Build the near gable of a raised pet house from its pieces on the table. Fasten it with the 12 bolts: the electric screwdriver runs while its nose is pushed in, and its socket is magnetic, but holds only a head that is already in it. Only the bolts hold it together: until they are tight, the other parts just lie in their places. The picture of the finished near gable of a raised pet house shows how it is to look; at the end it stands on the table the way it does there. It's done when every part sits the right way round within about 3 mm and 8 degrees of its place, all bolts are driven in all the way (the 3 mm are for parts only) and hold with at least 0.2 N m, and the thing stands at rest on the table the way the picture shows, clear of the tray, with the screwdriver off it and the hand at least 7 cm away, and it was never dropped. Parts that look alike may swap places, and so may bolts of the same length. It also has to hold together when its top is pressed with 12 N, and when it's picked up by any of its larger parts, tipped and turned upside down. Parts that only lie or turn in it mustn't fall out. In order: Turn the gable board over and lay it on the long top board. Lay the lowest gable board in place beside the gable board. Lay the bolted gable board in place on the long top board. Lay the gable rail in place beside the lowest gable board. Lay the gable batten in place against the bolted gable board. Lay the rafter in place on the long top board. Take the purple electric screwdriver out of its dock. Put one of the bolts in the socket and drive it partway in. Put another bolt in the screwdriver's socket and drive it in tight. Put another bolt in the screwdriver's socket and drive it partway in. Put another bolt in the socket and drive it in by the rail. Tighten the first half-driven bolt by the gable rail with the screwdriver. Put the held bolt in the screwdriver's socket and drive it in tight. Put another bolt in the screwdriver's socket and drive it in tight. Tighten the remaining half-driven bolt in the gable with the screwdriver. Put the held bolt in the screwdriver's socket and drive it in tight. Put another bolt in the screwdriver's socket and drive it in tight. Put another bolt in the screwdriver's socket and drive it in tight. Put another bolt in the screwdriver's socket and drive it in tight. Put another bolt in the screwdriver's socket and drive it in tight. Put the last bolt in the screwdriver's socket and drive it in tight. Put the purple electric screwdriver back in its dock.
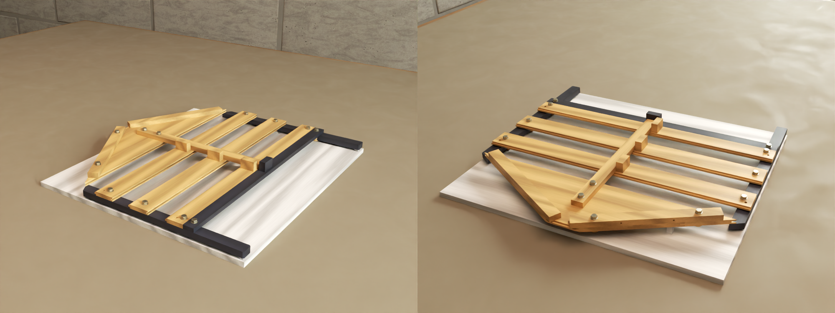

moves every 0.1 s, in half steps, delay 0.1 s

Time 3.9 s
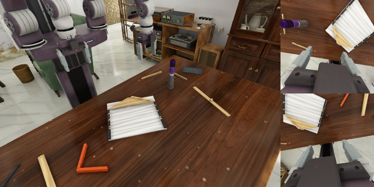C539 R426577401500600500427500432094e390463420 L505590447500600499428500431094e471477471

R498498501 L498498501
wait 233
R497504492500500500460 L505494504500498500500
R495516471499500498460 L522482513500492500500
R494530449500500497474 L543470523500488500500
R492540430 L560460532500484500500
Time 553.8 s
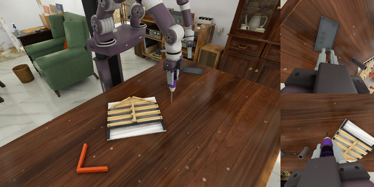C539 R535608404505600499435503424034e490508440 L595641541505592461466465413014e559527563

R493498490498500504500 L510514606519552475500
R494498495498500501500 L504514608520554477500
R495496496498500501500 L501512610520556480500
L494510610519558483500
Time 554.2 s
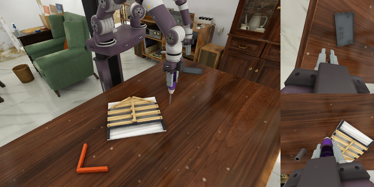C539 R534608403502600498435500424035e490508440 L597644564507595471430484431014e558529574

L488512610519558485500
L483514606519556488500
L478514597517552492500
L478510574512542496500
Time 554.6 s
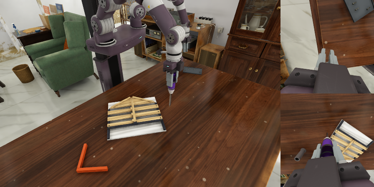C539 R534608403502600498435500424035e490509440 L595647586506598480407498464014e556532585

L483506551508530497500
L489502528506516498500
L494498515504508499500
hold
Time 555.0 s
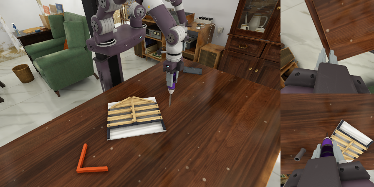C539 R534608403502600498435500424035e490509440 L593648594504598483402501479014e555533588

hold
hold
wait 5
L496498501500502500500
B500500499
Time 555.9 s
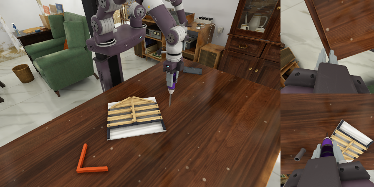C539 R534608403502600498435500424035e490509440 L593648594504598483402501479014e555533588

B498500491
B494500478
L497496500 B491500464
B488500451
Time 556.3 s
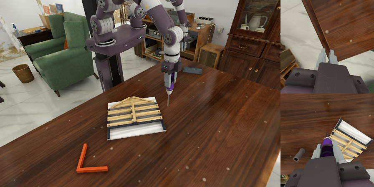C539 R528608400502600498432500427035e483508439 L594648589503598483401500484014e556533583

B485500440
B483500432
B482501427
B482501425
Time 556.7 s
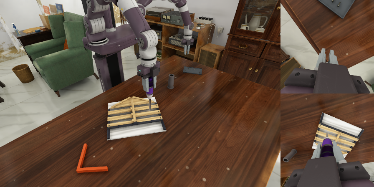C539 R497608392502600498420500440035e459508439 L597648565500598483400500503014e559533566

B482501428
B483500433
B486500441
B489500451
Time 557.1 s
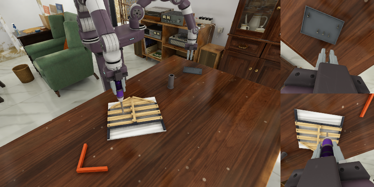C539 R462608391501600497409500458035e435509444 L596648539496598483403501523014e559533549

R500498500 B491500464
B495500479
hold
hold
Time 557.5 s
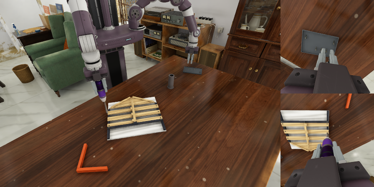C539 R446608392501600497406500467035e427509446 L593648528495598483405501532014e558533542

hold
hold
hold
hold
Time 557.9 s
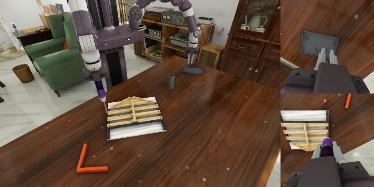C539 R447608392501600497406500467035e427509446 L594648528495598483405500532014e558533542

hold
hold
hold
hold
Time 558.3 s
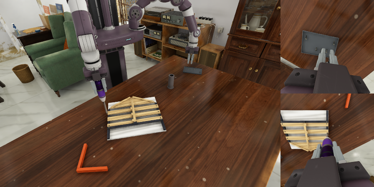C539 R447608392501600497406500467035e427509446 L594648528495598483405501532014e558533542

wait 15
R498500501 L498500501
R498514504 L498518504
R499530506 L499534506500498500500
R499530506 L498536507
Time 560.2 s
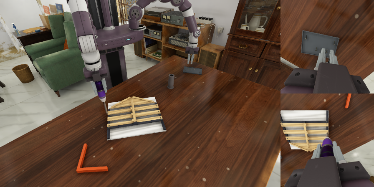C539 R447610392501600497406500467035e428511445 L593651528495598483405500532014e559537543

R500518503 L498524504
R498510501 L497514502
R498506501 L497508502
R497502502 L497504502
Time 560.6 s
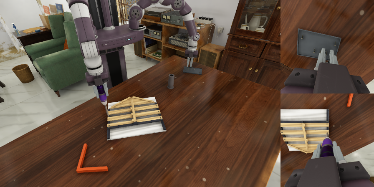C539 R447615393501600497406500467035e428513444 L594656529495598483405500531014e560540543

R498500501
R498498501
hold
hold
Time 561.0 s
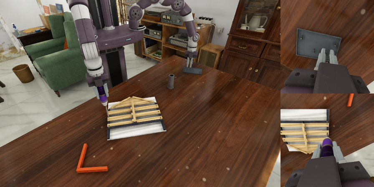C539 R447616393501600497406500467035e428513444 L594657529495598483405500531014e560541543

hold
hold
L498498501
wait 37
R498500504
R498502507
R498504507
R498506504
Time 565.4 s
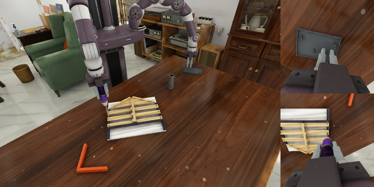C539 R447617393501600497406500467035e429513444 L594657529495598483405500531014e560541543

R497506502
R496502501
R496500501
hold
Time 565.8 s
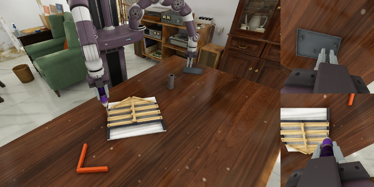C539 R447618394501600497406500467035e429514444 L594657529495598483405500531014e560541543

R498498501
hold
R498498501
hold
R497498502
R497498502
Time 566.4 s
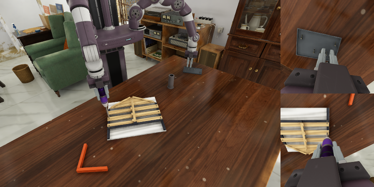C539 R447619394501600497406500467035e429514444 L594657529495598483405500531014e560541543

R498498501
hold
R498500501
hold
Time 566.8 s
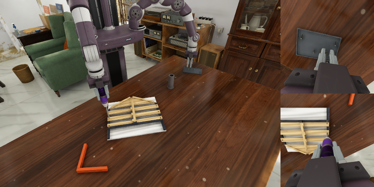C539 R447619394501600497406500467035e429515444 L594657529495598483405500531014e560541543

R497500502
R498500501
R498500501502500499500
R498500501
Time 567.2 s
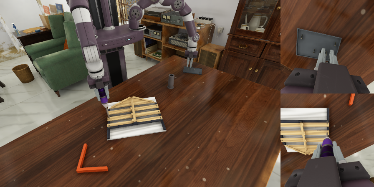C539 R447620394501600497406500467035e429515443 L594657529495598483405500531014e560541543

R497500502
R497500502
hold
R497498502
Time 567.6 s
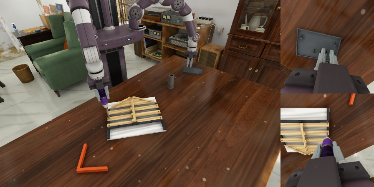C539 R447621394501600497406500467035e429515443 L594657529495598483405500531014e560541543

R498500504
hold
hold
R498500501
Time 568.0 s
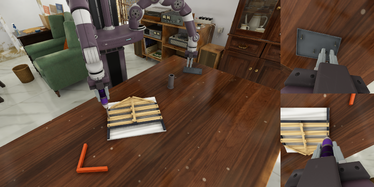C539 R447621394501600497406500467035e429516443 L594657529495598483405500531014e560541543

hold
R498496501
hold
hold
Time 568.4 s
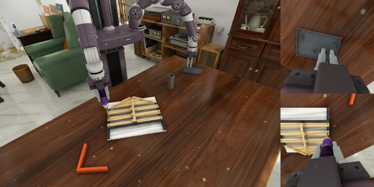C539 R447621394501600497406500467035e429516443 L594657529495598483405500531014e560541543

hold
hold
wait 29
R497498502 L498502501500500500496
R497500502 L497516502500502500500
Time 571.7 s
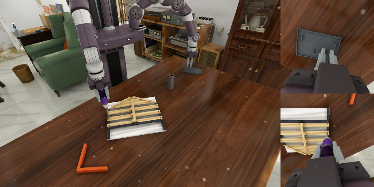C539 R447621394501600497406500467035e429516443 L594657529495598483405500531013e560541543

R496504505 L497528502502504499500
R496508505 L498524501
R498510504 L498516501
hold
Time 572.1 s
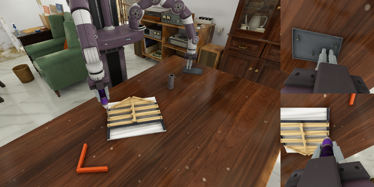C539 R447622394501600497406500467035e429516443 L593662529495599484406500533010e561546543

hold
hold
L497498500500500500497
hold
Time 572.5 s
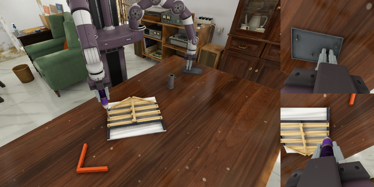C539 R447622394501600497406500467035e429516443 L593663529495599484406500533005e561546543

R498504504
hold
hold
R496504505
